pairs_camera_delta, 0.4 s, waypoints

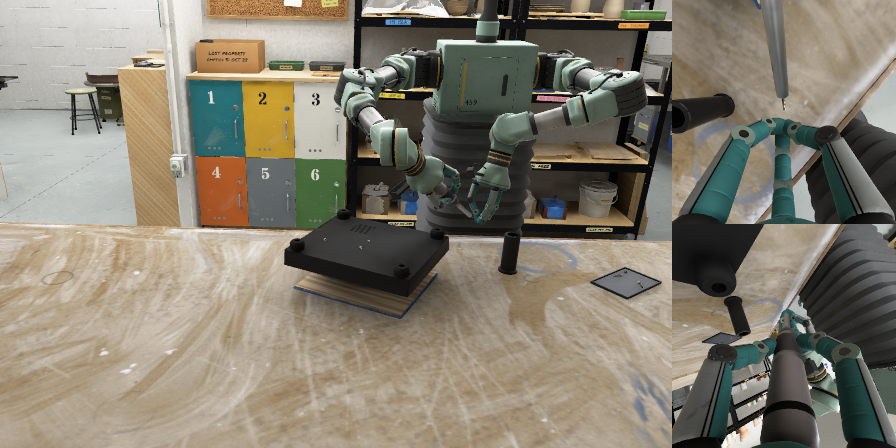R 273 -74 1366, 62 39 68, 10 -90 43, 22, tips 0 -17 145, 22 11 147, -14 6 145. L 387 -15 1492, -25 95 20, -87 -31 38, 0, tips 0 3 145, 4 -1 145, -5 -5 147. Base. Camera 641, 1 -93 -38

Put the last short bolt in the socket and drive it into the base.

R: position x=-5 y=-3 z=+0 rotation rx=-0.7 ry=-0.3 rz=+0.6 grip=-1 thumb thumb_x=+0 thumb_y=+28 thumb_z=-18 index index_x=-43 index_y=-24 index_z=-34 middle middle_x=+35 middle_y=-14 middle_z=-27 | L: position x=+5 y=-1 z=+3 grip=+37 thumb thumb_x=+0 thumb_y=-18 thumb_z=-14 index index_x=-24 index_y=+13 index_z=-21 middle middle_x=+27 middle_y=+18 middle_z=-25 | base forward=+0 left=+0 turn_left=+0.0
